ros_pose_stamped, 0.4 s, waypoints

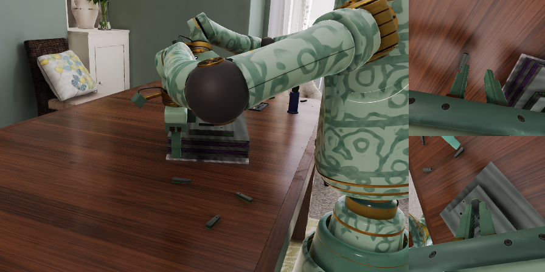R 493 16 164, -17 47 -86, 95 -14 -27, 10. L 458 223 78, 5 -16 -99, 40 -90 16, 28. Base. Camera 97 986 391, 34 -89 -31, -93 -37 4
right_pose: {position: {x: 0.4933, y: 0.0157, z: 0.1637}, orientation: {x: -0.751, y: -0.607, z: -0.085, w: 0.246}}
right_gripper: {position: 0.0102}
left_pose: {position: {x: 0.4584, y: 0.2226, z: 0.0782}, orientation: {x: 0.975, y: 0.207, z: 0.011, w: 0.082}}
left_gripper: {position: 0.0282}
base: {forward: 0.0000, left: 0.0000, turn_left: 0.000}

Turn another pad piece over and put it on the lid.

right_pose: {position: {x: 0.4832, y: 0.0076, z: 0.1536}, orientation: {x: -0.896, y: -0.421, z: -0.013, w: 0.139}}
right_gripper: {position: 0.0004}
left_pose: {position: {x: 0.4536, y: 0.2344, z: 0.0654}, orientation: {x: 0.991, y: 0.131, z: 0.001, w: 0.011}}
